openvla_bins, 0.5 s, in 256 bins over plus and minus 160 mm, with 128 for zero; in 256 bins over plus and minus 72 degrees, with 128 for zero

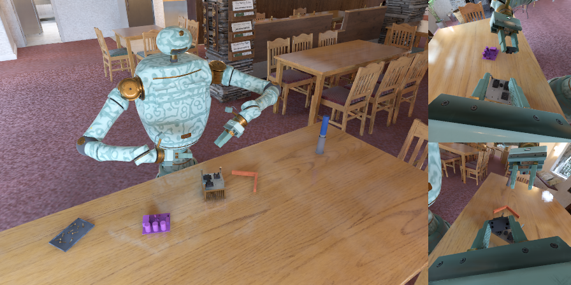R -121 59 1305, 82 4 57, 57 -6 -82, 39. L 21 3 1308, -70 72 -5, -26 -19 95, 42. Base. Camera 930, -2 -85 -52

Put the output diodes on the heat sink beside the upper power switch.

184 89 119 97 153 74 72 138 103 129 145 93 151 96 128 128 128
